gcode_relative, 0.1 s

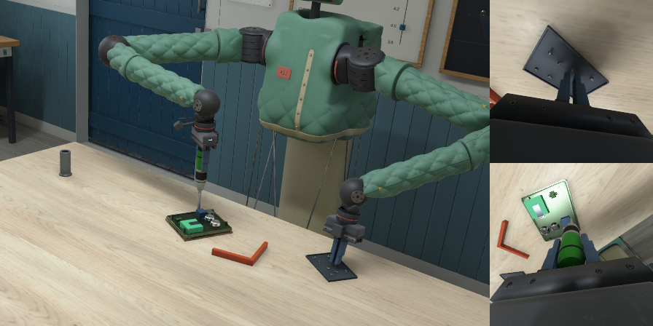R 613 -44 191, 0 0 -100, -51 -86 0, 37. L 579 452 28, 21 -2 -98, 9 100 0, 7. Base. Camera 2083 1066 898, -79 -51 -35, -57 82 9

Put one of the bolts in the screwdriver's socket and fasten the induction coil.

T1 G91 G1 X0.0 Y0.0 Z-1.0 A0.0 B0.0 C0.0 S26.6
T2 G91 G1 X0.0 Y0.0 Z0.0 A0.0 B0.0 C0.0 S8.5
